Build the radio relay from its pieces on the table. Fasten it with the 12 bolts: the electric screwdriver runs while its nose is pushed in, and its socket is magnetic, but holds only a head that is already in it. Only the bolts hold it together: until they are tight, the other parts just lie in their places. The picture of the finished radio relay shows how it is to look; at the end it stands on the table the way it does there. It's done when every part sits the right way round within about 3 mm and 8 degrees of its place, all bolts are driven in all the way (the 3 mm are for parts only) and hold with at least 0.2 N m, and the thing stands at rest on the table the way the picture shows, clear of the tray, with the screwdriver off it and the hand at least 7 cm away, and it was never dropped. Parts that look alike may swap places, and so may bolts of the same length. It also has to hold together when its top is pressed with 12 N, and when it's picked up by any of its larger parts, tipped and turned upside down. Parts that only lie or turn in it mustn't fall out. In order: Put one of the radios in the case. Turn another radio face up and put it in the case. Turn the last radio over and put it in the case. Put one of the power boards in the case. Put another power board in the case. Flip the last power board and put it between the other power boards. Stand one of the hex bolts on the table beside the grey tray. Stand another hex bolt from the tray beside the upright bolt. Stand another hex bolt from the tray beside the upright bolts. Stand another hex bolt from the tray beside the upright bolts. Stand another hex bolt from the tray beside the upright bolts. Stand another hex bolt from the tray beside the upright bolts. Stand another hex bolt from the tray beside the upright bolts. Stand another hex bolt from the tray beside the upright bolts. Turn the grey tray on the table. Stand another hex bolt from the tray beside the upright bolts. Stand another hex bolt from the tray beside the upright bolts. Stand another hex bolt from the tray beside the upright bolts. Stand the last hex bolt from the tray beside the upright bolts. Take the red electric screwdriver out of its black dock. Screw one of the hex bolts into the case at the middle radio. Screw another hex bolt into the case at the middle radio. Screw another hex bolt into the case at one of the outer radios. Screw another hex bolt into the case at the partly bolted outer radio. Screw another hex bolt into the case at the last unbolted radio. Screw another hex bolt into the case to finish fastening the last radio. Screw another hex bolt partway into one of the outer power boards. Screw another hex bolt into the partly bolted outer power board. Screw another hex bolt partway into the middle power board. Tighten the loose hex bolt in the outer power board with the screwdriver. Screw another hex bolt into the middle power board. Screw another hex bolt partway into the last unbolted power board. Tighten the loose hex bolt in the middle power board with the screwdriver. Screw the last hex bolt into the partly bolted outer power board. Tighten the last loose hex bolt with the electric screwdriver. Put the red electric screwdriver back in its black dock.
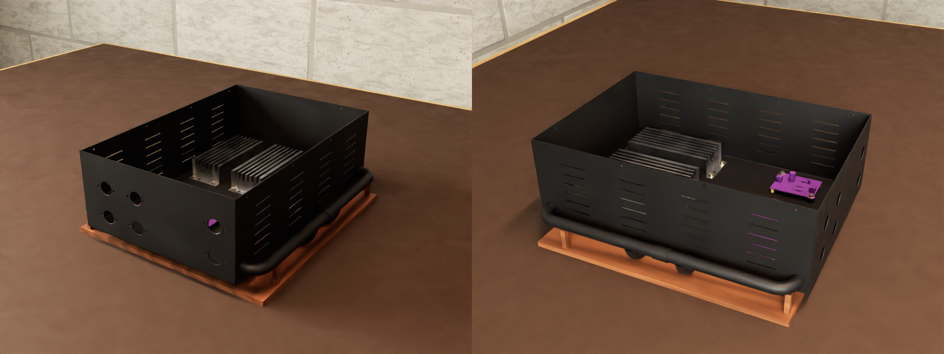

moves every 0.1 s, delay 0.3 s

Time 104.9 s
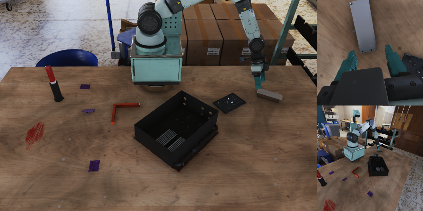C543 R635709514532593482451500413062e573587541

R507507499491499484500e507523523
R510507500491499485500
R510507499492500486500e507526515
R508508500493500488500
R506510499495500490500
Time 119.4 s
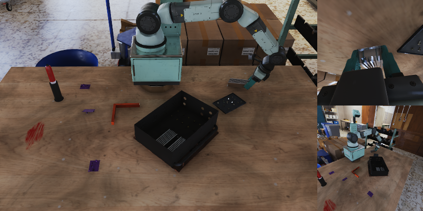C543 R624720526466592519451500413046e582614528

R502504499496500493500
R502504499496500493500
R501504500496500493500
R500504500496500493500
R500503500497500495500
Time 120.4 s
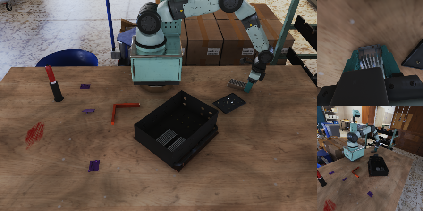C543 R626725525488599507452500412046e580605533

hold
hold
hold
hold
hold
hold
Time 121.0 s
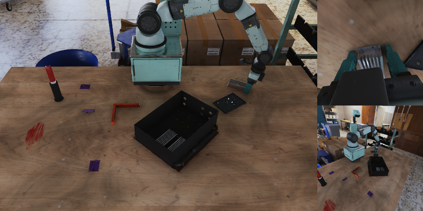C543 R625726525488599507452500412062e580606533

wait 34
R500495500
R501486501
R500479501
R497479502
R492483504499500499500
R488486507498500497500
R483486510498500496500
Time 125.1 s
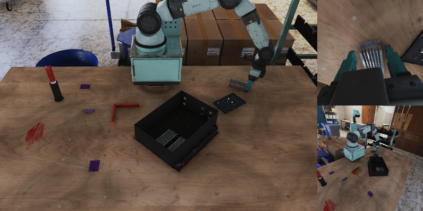C543 R625720525488599507452500413062e579602534

R478484512498500496500
R476481514497500496500
R475482513497500496500
R478484513498500496500
R482488509498500496500
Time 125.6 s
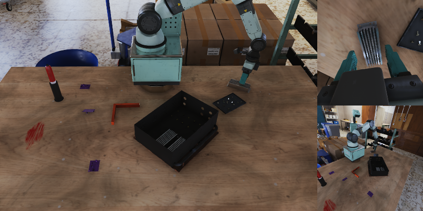C543 R617712530494600503452500413062e574589537

R488492507
hold
hold
hold
hold
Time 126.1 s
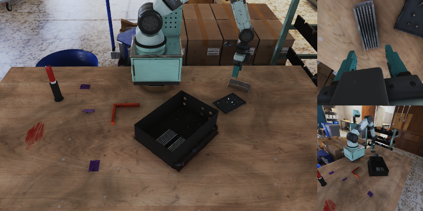C543 R608705535500600500452500413062e566577543

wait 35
R503504498
R508510495
R513518492
R515523491
R513525492e515524497
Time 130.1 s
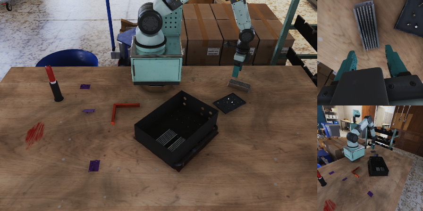C543 R609706534500600500452500413062e567577543

R509526495
R504524498
R501520499
R500513500
hold
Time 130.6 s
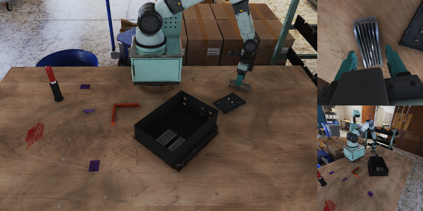C543 R615718531500600500452500413062e574588541

hold
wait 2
R500500500500500500460
R500500500500500500460
R500500500500500500460
R500500500500500500460
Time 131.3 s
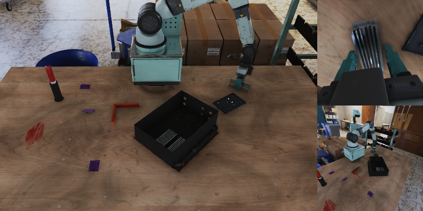C543 R615723531500600500452500413062e576593540

R500500500500500500490
R500500500500500500490
R500500500500500500490
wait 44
R500498500
R500491499
R499483497500499500500
R497480493500498500500
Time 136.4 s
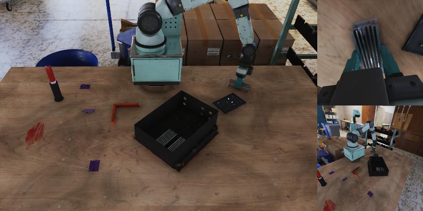C543 R615723531500600500452500413045e576593540

R494482488500497500500
R492482481500496500500
R489480475500494500500
R486477467501492500500
R483474461501491500500
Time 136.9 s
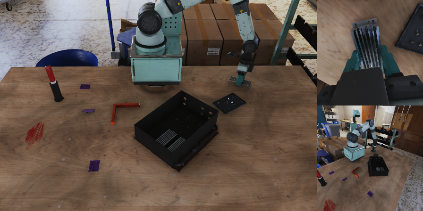C543 R614716528500600500454500411045e573587538

R481472457500490500500
R480472457500489500500
R481472456500489500500
R482472456501489500500
R480471456501489500500
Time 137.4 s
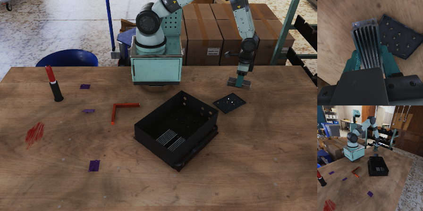C543 R606704511500600501467501406045e564577525

R477472457501489500500
R473475457500489500500
R469480458500488500500
R466487460500488500500e475491480
R463491461501487500500
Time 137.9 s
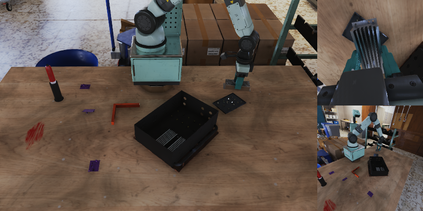C543 R596690489500600502486502401045e550567510

R457495462501487500500
R456498465500487500500
R457499466500487500500
R456499466500487501500
R457499468501487501500
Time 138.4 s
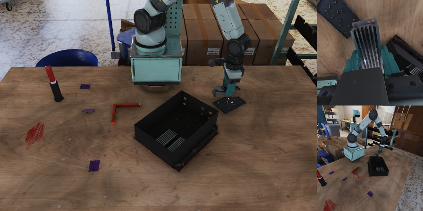C543 R577684468500600503509503400045e536562499

R455501470501487500500
R452503473501486500500
R448504477500486500500
R448505482500486500500
R447506485500486501500e473501490
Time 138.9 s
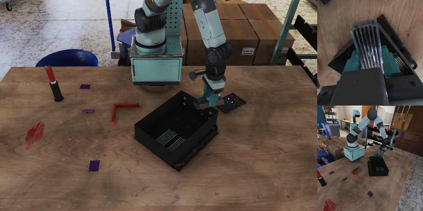C543 R555684452499600504532504405045e522562489

R445507486501486501500
R446506488501487501500
R446506490500487500500
R450506492500488500500
R457504494500489500500
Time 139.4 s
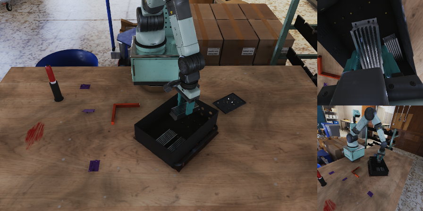C543 R528687442497600505554505416045e506562482

R464503495500491501500
R473502496500493501500
R481502497500495501500
R490500498
hold
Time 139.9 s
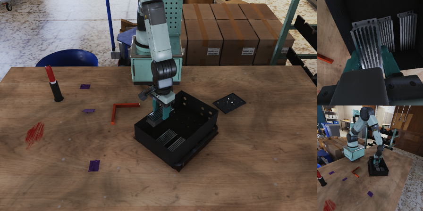C543 R504690438496600504570506429045e492564479

hold
hold
hold
hold
hold
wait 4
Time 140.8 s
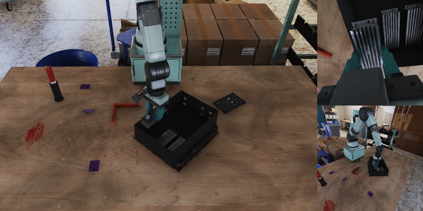C543 R499690437495600504573506432045e489564479

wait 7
R500500500
R500508500
R500519500
R500530499
R500537499e510524478
R500538499
R500533499
R499527500
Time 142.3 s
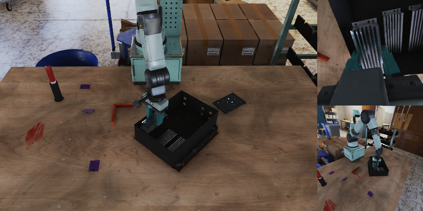C543 R499700437495600504573506432045e490568474

R500520500
R500511500
hold
hold
R500499500
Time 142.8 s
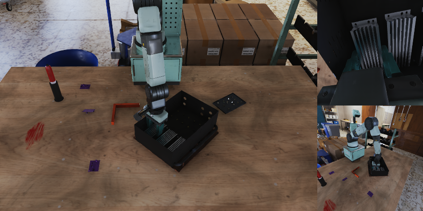C543 R499715437495600504573506432045e493580465

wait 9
R499501501
R498502502
R499502502
hold
hold
hold
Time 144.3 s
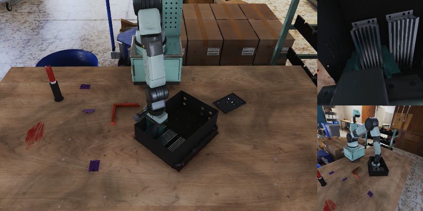C543 R498716438495600504573506432045e494581464

hold
hold
hold
hold
R499499500
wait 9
R500500500
hold
R500501500
hold
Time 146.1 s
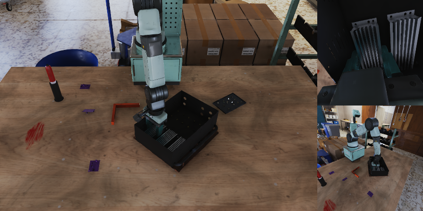C543 R498716438495600504573506432045e493581464

hold
R500500500
hold
R500501500
hold
R500501500
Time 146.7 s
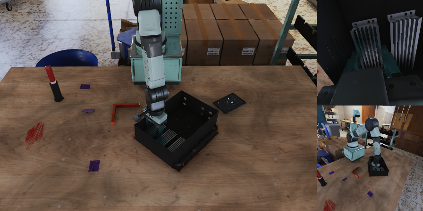C543 R498717438495600504573506432045e494582464

hold
hold
R499500500
hold
hold
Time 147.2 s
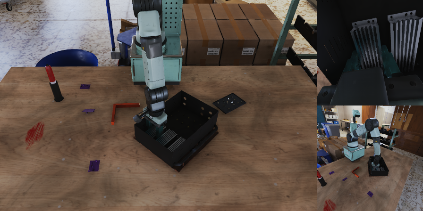C543 R498717438495600504573506432045e493582463

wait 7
R500501500500500501514
R500501500500500501504
hold
hold
hold
R500500500
hold
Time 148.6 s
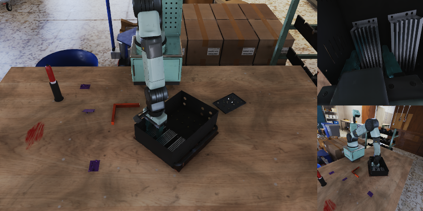C543 R498717438495600504573506432049e493583463

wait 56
R500494500
R500483499
R501470499
R502461499
R502460499
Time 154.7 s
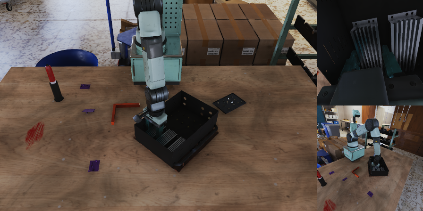C543 R498717438495600504573507432049e494582464

R502463499
R502470500
R501476500
R499484499500501499505
R495489496500502499500
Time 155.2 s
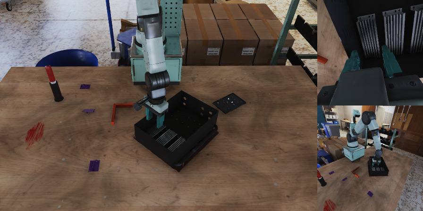C543 R499699437495600504573507432049e491569474

R490492493501504499500
R484494490501505499500
R477496486501508498505
R472497484501510498500
R465497480501512497505
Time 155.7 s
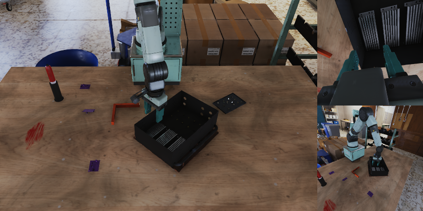C543 R497690436496600504571506430054e488565478

R458497477501514497500
R453497475501516496500
R451499473501517496500
R450502471500517496500e473522490
R454508471500516496500
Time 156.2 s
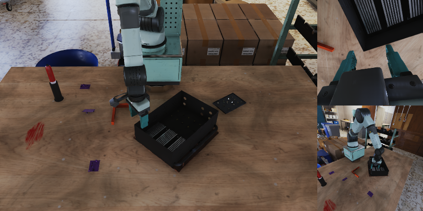C543 R481688427501600506557505418064e476568477

R454516472500516496504
R457524474500515497500
R462530476500514497500
R466534478499512497500
R470533482499511498500
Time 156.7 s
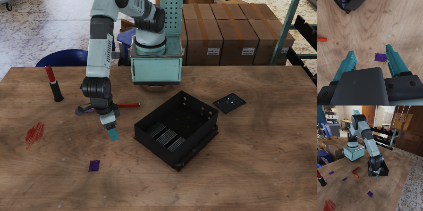C543 R457691413511599506531502405064e461581471

R474528485499509498500
R479523488499507499500
R483519491499506499500
R491512493499504499503
hold
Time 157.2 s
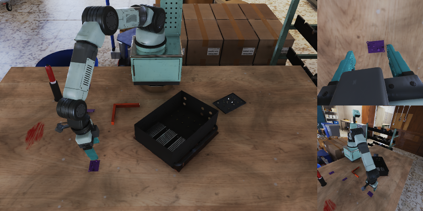C543 R440706402516599503511501401068e451602465

hold
R500500500500500501494
hold
hold
hold
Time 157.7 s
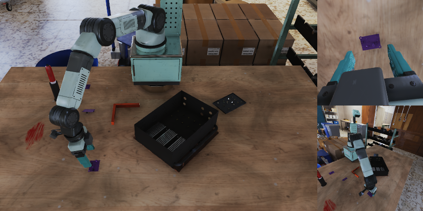C543 R435712400518598501505500400071e448610463

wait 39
R501501500
R503508500
R506517499500499500500
R507524499
R506525500
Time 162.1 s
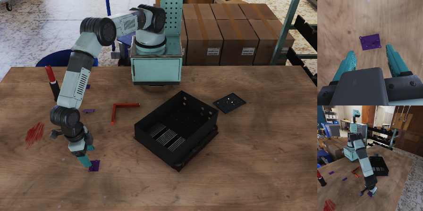C543 R436712400517599501505500400066e449610463

R503522501
R500516501
R500510501
hold
hold
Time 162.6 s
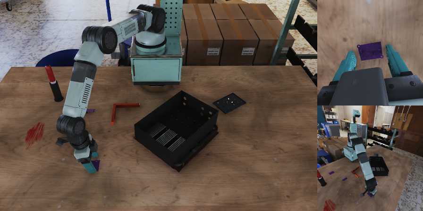C543 R438723400517599501506501400066e449617461

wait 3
R499501500
hold
R500502500
R500502500
R500503500
R500502500
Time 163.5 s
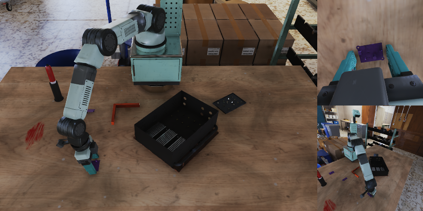C543 R438725400517599501506500400066e449619461

R500502500
R500500500
hold
hold
hold
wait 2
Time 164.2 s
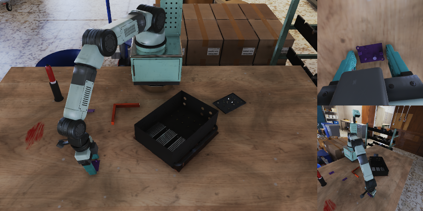C543 R438726400517599501506500400065e449619461

R500500500500500500497
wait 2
R500500500500500499497
hold
R500500500500500500497
hold
R500500500500500500497
